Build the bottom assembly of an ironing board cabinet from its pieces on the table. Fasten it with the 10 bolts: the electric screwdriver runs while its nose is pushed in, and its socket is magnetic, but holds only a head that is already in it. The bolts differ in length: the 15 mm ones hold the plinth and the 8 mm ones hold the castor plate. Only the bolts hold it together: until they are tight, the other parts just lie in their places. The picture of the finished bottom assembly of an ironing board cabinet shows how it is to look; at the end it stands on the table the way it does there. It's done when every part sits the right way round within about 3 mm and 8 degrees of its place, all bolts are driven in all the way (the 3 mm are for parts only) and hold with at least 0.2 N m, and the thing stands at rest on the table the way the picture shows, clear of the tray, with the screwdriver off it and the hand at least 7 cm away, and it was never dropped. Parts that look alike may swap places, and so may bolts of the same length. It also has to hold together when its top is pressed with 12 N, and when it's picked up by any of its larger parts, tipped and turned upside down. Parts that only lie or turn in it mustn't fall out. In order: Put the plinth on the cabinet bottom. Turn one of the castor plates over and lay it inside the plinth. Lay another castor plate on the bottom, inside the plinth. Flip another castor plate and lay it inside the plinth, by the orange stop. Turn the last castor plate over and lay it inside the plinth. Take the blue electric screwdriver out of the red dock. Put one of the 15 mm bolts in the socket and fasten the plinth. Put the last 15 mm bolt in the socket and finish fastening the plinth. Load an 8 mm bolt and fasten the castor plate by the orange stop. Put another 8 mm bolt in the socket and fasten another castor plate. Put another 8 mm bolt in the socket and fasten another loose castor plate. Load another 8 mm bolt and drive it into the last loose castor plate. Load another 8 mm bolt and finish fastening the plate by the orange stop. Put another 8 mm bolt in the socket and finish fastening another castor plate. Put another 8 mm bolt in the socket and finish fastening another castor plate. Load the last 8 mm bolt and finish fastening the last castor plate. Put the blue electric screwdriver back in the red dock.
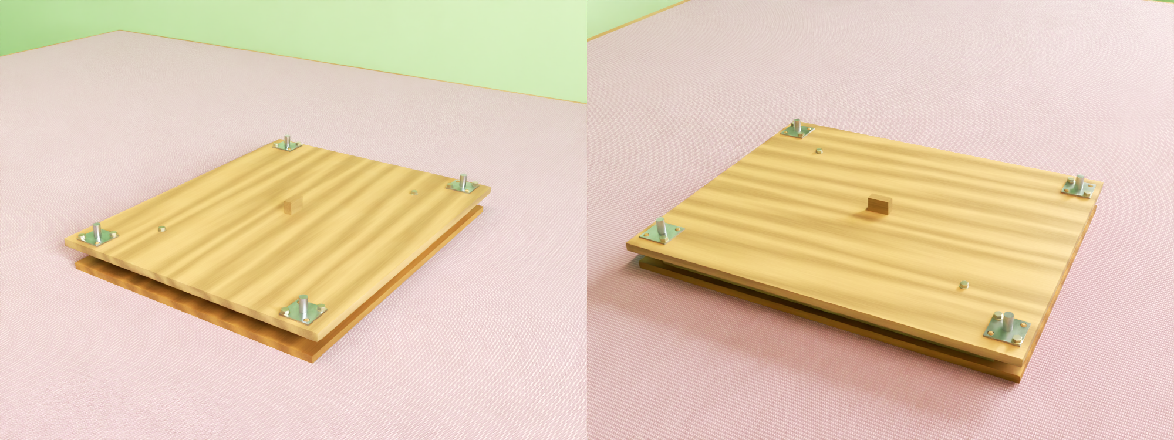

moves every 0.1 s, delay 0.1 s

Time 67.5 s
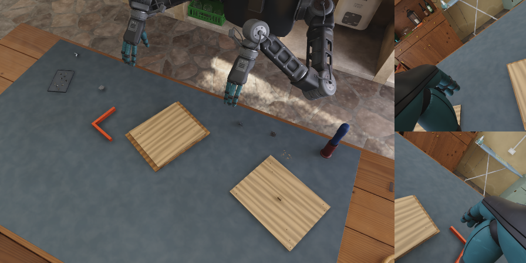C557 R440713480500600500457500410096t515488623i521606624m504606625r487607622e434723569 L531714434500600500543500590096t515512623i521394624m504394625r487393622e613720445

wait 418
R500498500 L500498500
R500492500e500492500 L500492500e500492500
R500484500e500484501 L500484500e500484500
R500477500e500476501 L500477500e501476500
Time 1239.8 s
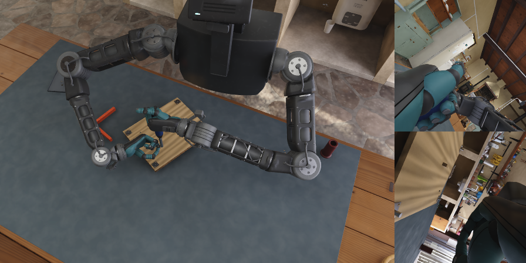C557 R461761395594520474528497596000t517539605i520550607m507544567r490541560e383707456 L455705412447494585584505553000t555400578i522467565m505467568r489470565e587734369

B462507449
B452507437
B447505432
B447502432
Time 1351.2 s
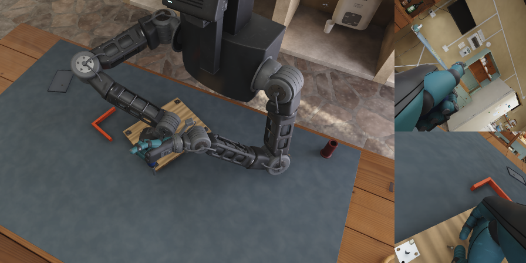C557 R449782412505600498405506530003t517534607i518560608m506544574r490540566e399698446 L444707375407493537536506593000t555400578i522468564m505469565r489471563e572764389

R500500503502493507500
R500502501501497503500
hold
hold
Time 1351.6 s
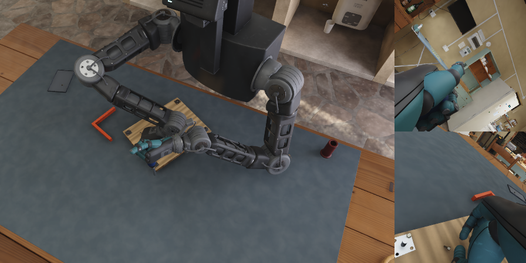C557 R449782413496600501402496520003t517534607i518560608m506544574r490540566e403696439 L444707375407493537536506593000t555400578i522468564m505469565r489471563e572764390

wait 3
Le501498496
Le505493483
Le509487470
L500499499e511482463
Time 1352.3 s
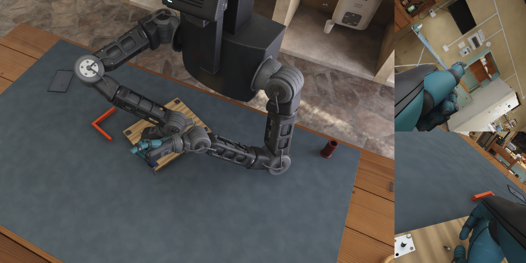C557 R449782413496600501402496520003t517534607i518560608m506544574r490540566e403696439 L444707376407493537537506593000t555400578i522468564m505469565r489471563e573763387

Le510479462
Le509477463
Le508475464
Le506473464
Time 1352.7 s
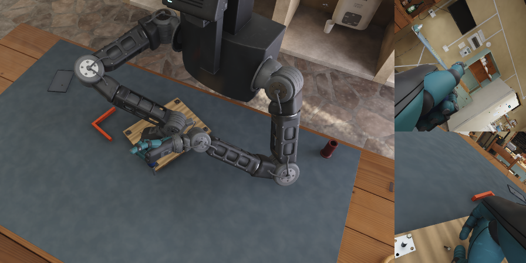C557 R449782413496600501402496520003t517534607i518560608m506544574r490540566e403696439 L444707375407492537536506593000t555400578i522468564m505469565r489471563e577755373

Le505471465
Le504469467
Le502466469
Le501465470
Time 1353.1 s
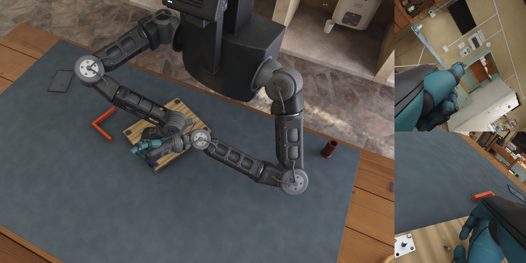C557 R449782413496600501402496520003t517534607i518560608m506544574r490540566e403696439 L444707375407492537536506593000t555400578i522468564m505469565r489471563e579744360

Le499465472
Le499474481
hold
hold
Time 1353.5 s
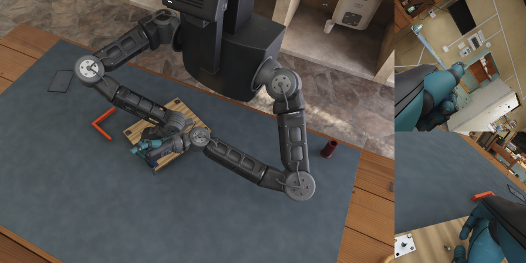C557 R449782413496600501402496520003t517534607i518560608m506544574r490540566e403696439 L444706375407492537536506593000t555400578i522468564m505469565r489471563e579732350

hold
hold
hold
hold
hold
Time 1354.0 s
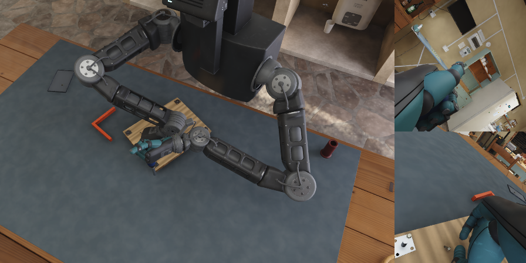C557 R449782413496600501402496520003t517534607i518560608m506544574r490540566e403696439 L444707375407492537536506593000t555400578i522468564m505469565r489471563e579731349

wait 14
R500501498500501500500
R501504494500505500500
R502507491500507499500
R502508492500507499500
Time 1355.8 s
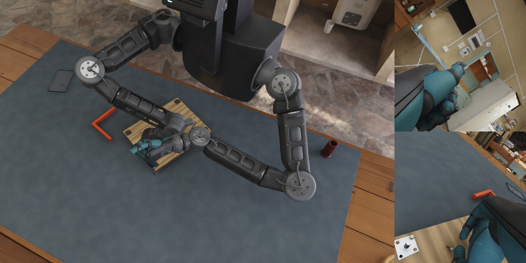C557 R449783411496600501403496525003t517534607i518560608m506544574r490540566e404696439 L444707375407492537536506593000t555400578i522468564m505469565r489471563e579731349

R501507494500504500500
R500507497500502500500
R500505499
hold
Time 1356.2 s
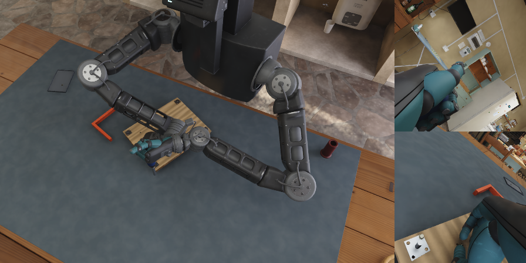C557 R450787409497600501405497530003t517534607i518560608m506544574r490540566e405699437 L444707375407492537536506593000t555400578i522468564m505469565r489471563e579731349

hold
R499500500
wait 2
R500500500
hold
R500501500
hold
R500501500
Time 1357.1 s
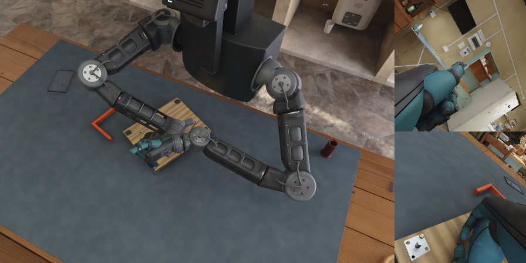C557 R449787410497600501405497530003t517534607i518560608m506544574r490540566e405699437 L444707375407492537536506593000t555400578i522468564m505469565r489471563e579731349

R500501499
hold
hold
hold
hold
R500500500
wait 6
R500501500
Rt500505500i500495500
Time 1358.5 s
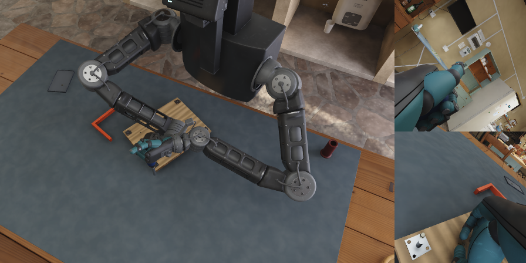C557 R450787409497600501405497530003t517534607i518560608m506544574r490540566e405700437 L444707375407492537536506593000t555400578i522468564m505469565r489471563e579731349

hold
Ri500495500
Ri501495500
Rt500501500i501495500
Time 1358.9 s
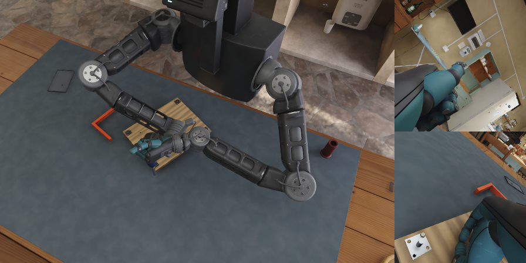C557 R450788409497600501405497530000t517538607i519556608m506544574r490540566e406700437 L444707375407492537536506593000t555400578i522468564m505469565r489471563e579731349

Rt500497500i500499500
R500501500t500502498i500497498m500500499r500500498
Ri500497498m500500497r500500497
Rr500500497
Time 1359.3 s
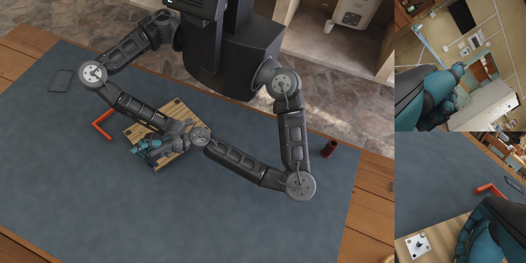C557 R450788409497600501405497530000t517538606i519552608m506544574r490540566e406700437 L444707375407492537536506593000t555400578i522468564m505469565r489471563e579731349

Rm500500497r500500497
R500501500m500500497
Rm500500497r500501498
hold
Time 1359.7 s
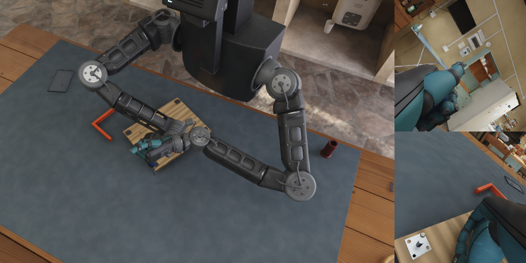C557 R449788409497600501405497530000t517539606i519552607m506544570r490540562e406700437 L444707375407492537536506593000t555400578i522468564m505469565r489471563e579731349

Rr500501498
Rm500500499
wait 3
R500500500
hold
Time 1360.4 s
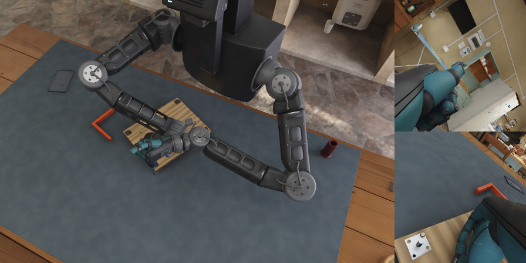C557 R449788410497600501405497530000t517539606i519552607m506544567r490541559e406700437 L444707375407492537536506593000t555400578i522468564m505469565r489471563e579731349

R500501500
hold
hold
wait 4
Re502496497
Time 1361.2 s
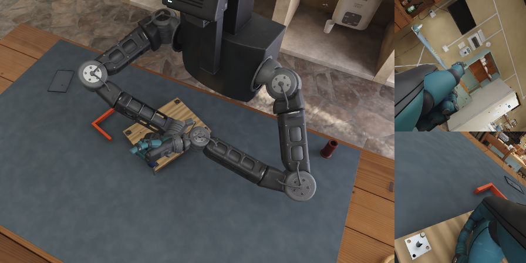C557 R449788410497600501405497530000t517539606i519552607m506544567r490541559e406700437 L444707375407492537536506593000t555400578i522468564m505469565r489471563e579731349

hold
hold
hold
R500500500
R500498500
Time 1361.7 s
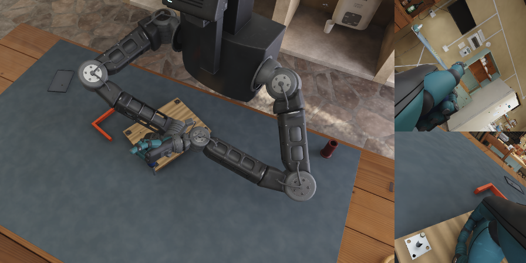C557 R449788410497600501405497530000t517538606i519551607m506544567r490541559e406699437 L444707375407492537536506593000t555400578i522468564m505469565r489471563e579731349

R500495500
R499492500
R499489500
R500488500t501502500
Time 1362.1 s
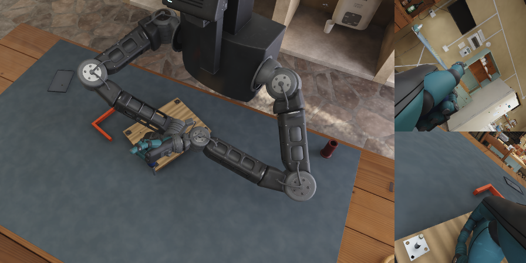C557 R449786410497600501405497530000t517538606i519552607m506544567r490541559e405698437 L444707375407492537536506593000t555400578i522468564m505469565r489471563e579731349

R500488500e501488497
R500492500 Le499498498
Ri501497498
hold
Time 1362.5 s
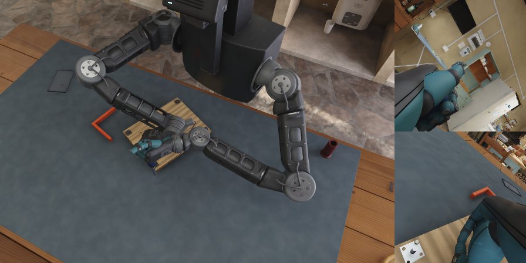C557 R449782410497600501405497530000t518539606i519552608m506544567r490541559e405694436 L444707375407492537537506593000t555400578i522468564m505469565r489471563e579732349

hold
hold
hold
hold
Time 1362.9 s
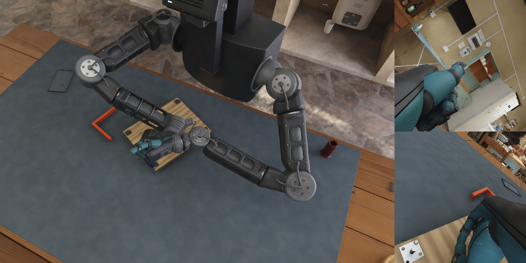C557 R449782410497600501405497530000t518539606i520552608m506544567r490541559e405693436 L444707375407492537536506593000t555400578i522468564m505469565r489471563e579731349

hold
Rt499502499
hold
hold
hold
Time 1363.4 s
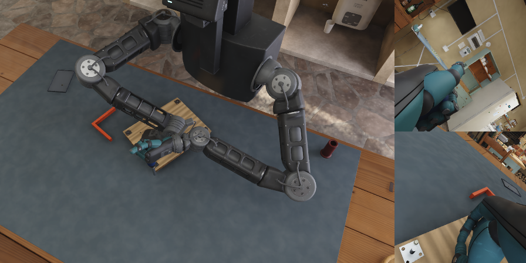C557 R449782410497600501405497530000t517539606i520552608m506544567r490541559e405693436 L444707375407492537536506593000t555400578i522468564m505469565r489471563e579731349

Rt500501499
hold
hold
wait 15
R499500499499503498500
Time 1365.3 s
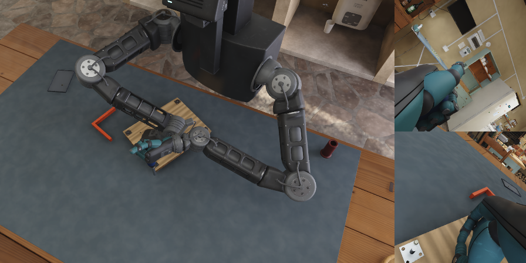C557 R449782410497600501405497530000t517538606i520551607m506544567r490541559e405693436 L444707375407492537536506593000t555400578i522468564m505469565r489471563e579731349

R498499499497508494500
R496498498495512491500t501502500
R496498498495514489500
R496498497497515488500
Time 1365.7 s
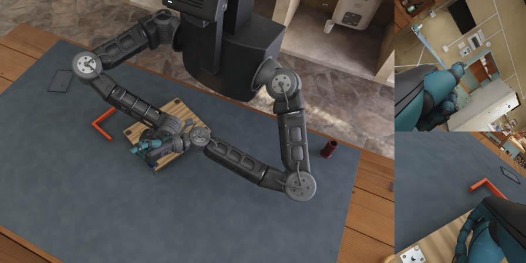C557 R449781409506600496409507541000t518538606i520551608m506544567r490541559e402694441 L444707375407492537536506593000t555400578i522468564m505469565r489471563e579731349

R497498496498515487500
R497498495500514487500
R497498494502514487500
R497498493503514487500
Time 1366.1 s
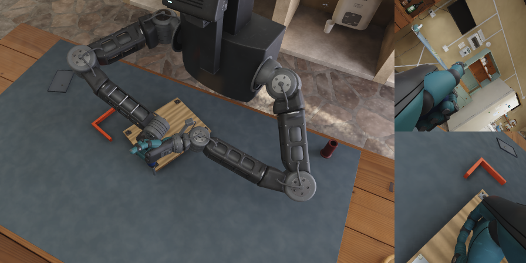C557 R448780407523597492423523559000t518539606i520551608m506544567r490541559e396695450 L444707375407492537536506593000t555400578i522468564m505469565r489471563e579731349

R498498491503514487500
R498497490504514487500
R498497489505514487500
R498496488505513487500
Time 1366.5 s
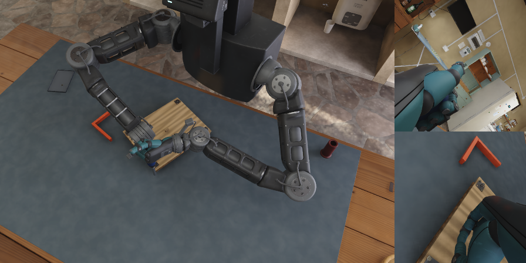C557 R448779404539592490442532575000t518539606i520551608m506544567r490541559e394697455 L444707375407492537536506593000t555400578i522468564m505469565r489471563e579731349

R498496487505512486500
R499495487505512486500
R500495486505513486500
R500495485505513486500
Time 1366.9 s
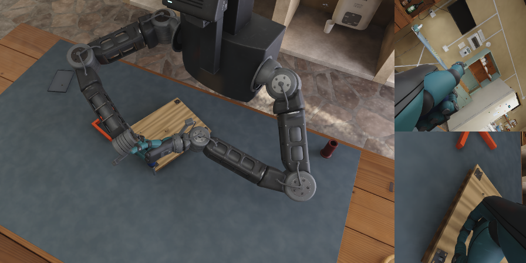C557 R448777398554583488463536586000t518539606i520551608m506544567r490541559e393700457 L444707375407492537536506593000t555400578i522468564m505469565r489471563e579731349

R500494484505513486500
R500494484505512486500
R501495484504512486500
R501496485504513486500
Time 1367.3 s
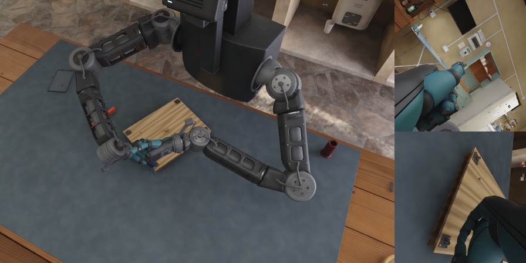C557 R449774391567572483487534593000t518539606i520551608m506544567r490541559e394704457 L444707375407492537536506593000t555400578i522468564m505469565r489471563e579731349

R501496485504513486500
R501495484504512486500
R501495483504512486500
R501495483504513486500
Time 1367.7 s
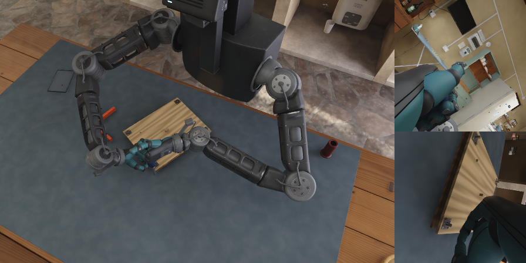C557 R450772385577559474510529595000t518539606i520551608m506544567r490541559e395708456 L444707375407492537536506593000t555400578i522468564m505469565r489471563e579731349

R501495484504513486500
R502495484504513486500
R503495484503512485500
R503495484503512485500t500502499
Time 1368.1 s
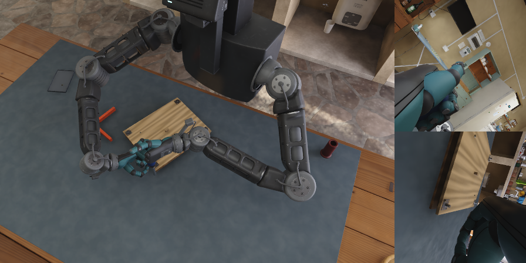C557 R451769377581545462533518593000t518538607i520551607m506544567r490541559e398714456 L444707375407492537536506593000t555400578i522468564m505469565r489471563e579731349

R502496484503512485500
R501495484504512485500
R501495484504511485500
R504494486503510486500
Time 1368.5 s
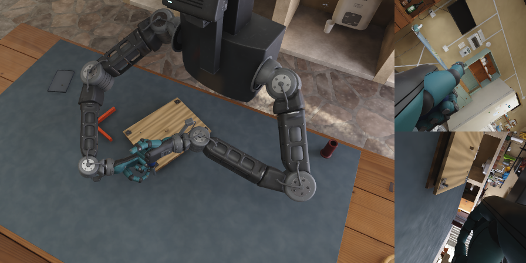C557 R451766370582529451550505586000t518538607i520551607m506544567r490541559e400719455 L444707375407492537536506593000t555400578i522468564m505469565r489471563e579731349

R508492491502507490500
R511491497501504494500
R511491500
R509494501
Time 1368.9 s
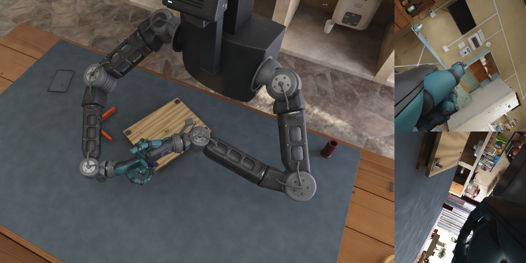C557 R455762367581520444558495582000t518538607i520551607m506544567r490541559e402723456 L444707375407492537536506593000t555400578i522468564m505469565r489471563e579731349

hold
hold
R500500500t500503498
hold
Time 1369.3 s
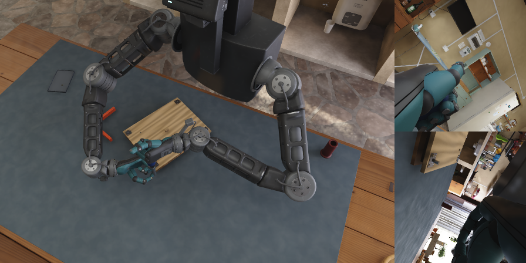C557 R457761367581520444558496582000t518538607i520551607m506544567r490541559e402723457 L444707375407492537536506593000t555400578i522468564m505469565r489471563e579731349

hold
Ri500498499
hold
hold
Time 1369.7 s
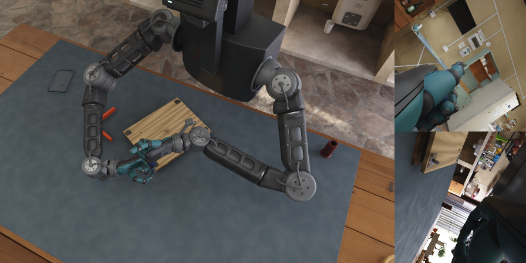C557 R457761367581520444558496582000t518538606i520551607m506544567r490541559e402723457 L444707375407492537536506593000t555400578i522468564m505469565r489471563e579731349

hold
hold
hold
hold
hold
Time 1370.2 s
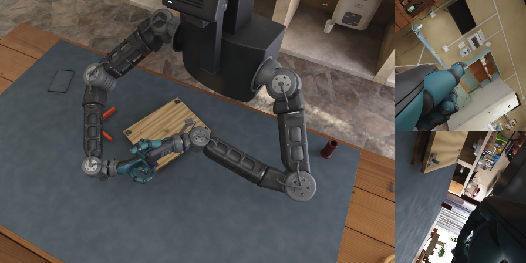C557 R457761367581520444558496582000t518539606i519551607m506544567r490541559e402723457 L444707375407492537536506593000t555400578i522468564m505469565r489471563e579731349

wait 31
L499500499
L496500496
L493500493e496503502
L492500493
L493501494e496506504
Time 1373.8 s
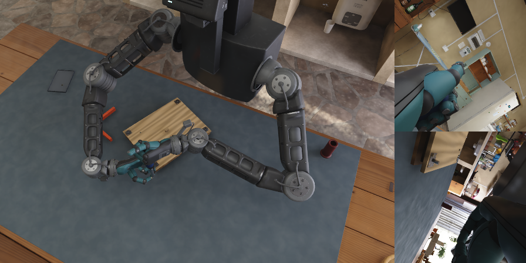C557 R457761367581520444558496582000t518539606i519551607m506544567r490541559e402723457 L442707374407492537537506593000t555400578i522468564m505469565r489471563e578732349

L496500497
hold
R500499500
hold
hold
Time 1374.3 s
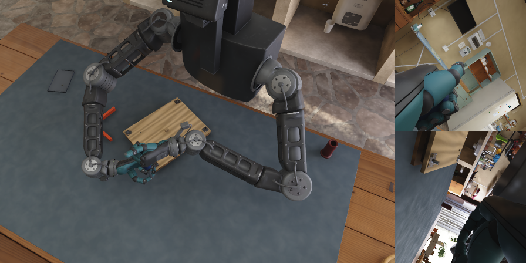C557 R457761367581520444558496582000t518539606i519551607m506544567r490541559e402723457 L441707373407492537537506593000t555400578i522468564m505469565r489471563e577734351

hold
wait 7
Rt499503498
hold
hold
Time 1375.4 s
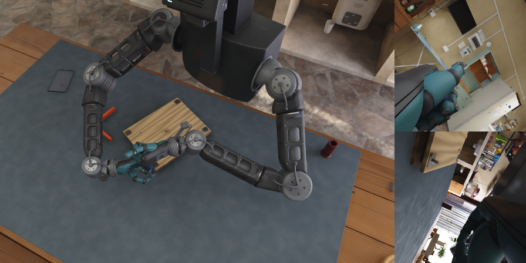C557 R457761367581520444558496582000t518539606i519551607m506544567r490541559e402723457 L441707373407492537536506593000t555400578i522468564m505469565r489471563e577734351

hold
hold
hold
hold
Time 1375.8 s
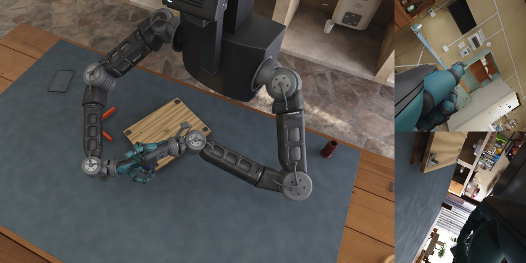C557 R457761367581520444558496582000t517539606i519551608m506544567r490541559e402723457 L441707373407492537536506593000t555400578i522468564m505469565r489471563e577734351

hold
hold
hold
Rt501502499
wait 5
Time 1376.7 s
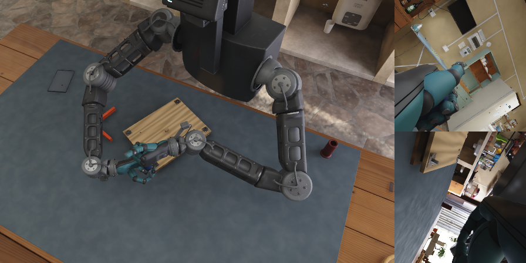C557 R457761367581520444558496582000t518539606i519551608m506544567r490541559e402723457 L441707373407492537536506593000t555400578i522468564m505469565r489471563e577734351

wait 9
L501500500
hold
L500501499
hold
hold
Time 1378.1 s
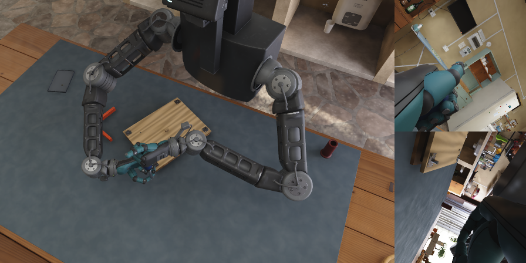C557 R457761367581520444558496582000t518539606i519551608m506544567r490541559e402723457 L441708372407493537536506593000t555400578i522468564m505469565r489471563e577734351

L500500500
hold
hold
L500500500
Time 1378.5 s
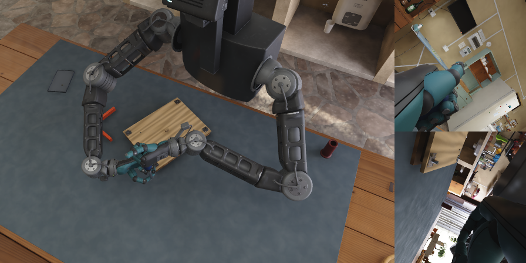C557 R457761367581520444558496582000t518539606i519551608m506544567r490541559e402723457 L441708372407493537536506593000t555400578i522468564m505469565r489471563e577734351

L500501500
R500500500
hold
hold
